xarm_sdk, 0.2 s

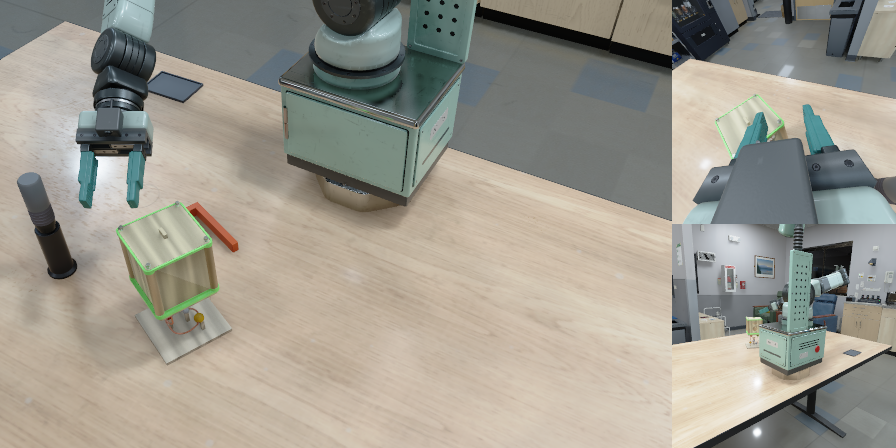R 464 -170 239, 79 46 -41, 51 -86 2, 52. Camera 950 440 893, -63 -34 -70, -48 88 1
arm.set_servo_cartesian([463.7, -170.0, 239.3, 177.7, -65.7, 33.0])
arm.set_gripper_position(472)

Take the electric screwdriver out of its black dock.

arm.set_servo_cartesian([459.8, -191.2, 242.8, 178.6, -57.4, 27.9])
